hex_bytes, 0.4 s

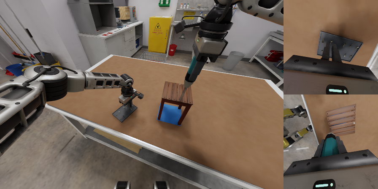R 182 184 295, -1 100 2, 28 -1 96, 34. L -81 499 400, 0 100 0, -61 0 -80, 9. Base. Head 0 44. Camera 529, 0 70 72, 100 0 0

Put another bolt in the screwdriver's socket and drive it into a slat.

81B80D7FB806815800FD5800800800800800800EA2800800800800800
